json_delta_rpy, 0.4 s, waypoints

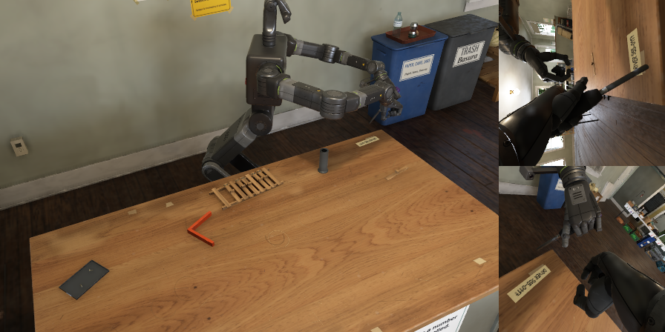R 567 -114 921, -1 0 -100, 65 76 0, 3, tips 18 34 107, 18 60 108, 6 44 74, -10 40 66, -21 39 60. L 630 27 915, 68 -19 -71, 19 98 -8, 0, tips 65 -96 79, 21 -29 73, 5 -27 63, -11 -25 57, -29 -45 74. Base. Camera 198 -1956 2001, -13 79 -59, 99 12 -5

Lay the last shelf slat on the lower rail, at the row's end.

{"right": {"position": {"x": 47.4, "y": -114.3, "z": -75.5}, "rotation": {"roll": -0.1, "pitch": -0.2, "yaw": -3.1}, "grip": 0.10, "thumb": {"thumb_x": 0.0, "thumb_y": -5.2, "thumb_z": 0.0}, "index": {"index_x": -1.0, "index_y": 4.3, "index_z": 0.0}, "middle": {"middle_x": 0.0, "middle_y": 0.1, "middle_z": -0.5}, "ring": {"ring_x": 0.0, "ring_y": 0.1, "ring_z": -0.5}, "little": {"little_x": 0.2, "little_y": 0.2, "little_z": -0.5}}, "left": {"position": {"x": -0.2, "y": -0.1, "z": 0.6}, "rotation": {"roll": 0.0, "pitch": 0.2, "yaw": 0.0}, "thumb": {"thumb_x": -0.4, "thumb_y": 0.4, "thumb_z": 1.1}, "index": {"index_x": 0.7, "index_y": 0.2, "index_z": -4.4}, "middle": {"middle_x": 0.2, "middle_y": -1.2, "middle_z": -1.5}, "ring": {"ring_x": 0.0, "ring_y": -0.9, "ring_z": -2.8}, "little": {"little_x": 0.0, "little_y": 0.2, "little_z": -0.4}}, "base": {"forward": -0.1, "left": -0.1, "turn_left": 0.0}}
